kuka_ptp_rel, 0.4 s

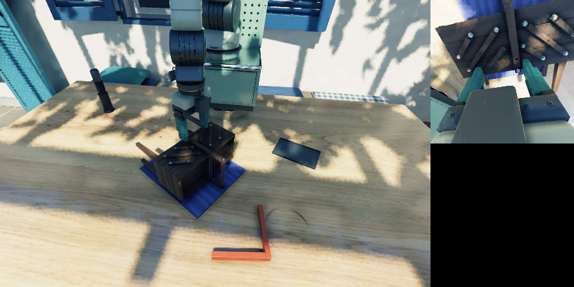R joints 12 33 8 130 -15 18 -47, 359 -60 143, 0 0 -100, 84 -55 0, 73. Camera 816 61 502, -74 -9 -66, -14 99 1

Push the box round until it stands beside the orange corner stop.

PTP_REL {A1 -0.47, A2 1.23, A3 -0.61, A4 -0.07, A5 -0.39, A6 -1.21, A7 0.33}
